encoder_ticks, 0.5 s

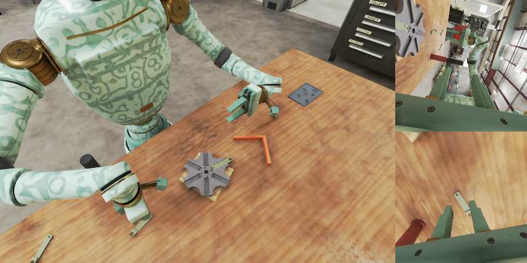R joints 77 44 -79 99 108 -107 8, 497 -221 101, 0 0 -100, 99 -17 0, 31. L joints 22 35 -10 92 155 -97 -141, 452 179 191, 0 -100 0, 0 0 100, 40. Torso joints 294. Base. Camera 773 -182 712, -51 34 -79, 63 77 -7
2926,2546,1150,3178,3276,830,2140,31,2304,2449,1936,3091,3809,945,441,40,294,0,0,2048

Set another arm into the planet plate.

2927,2546,1150,3179,3276,830,2141,31,2304,2450,1936,3091,3810,945,441,40,294,1,-8,2048
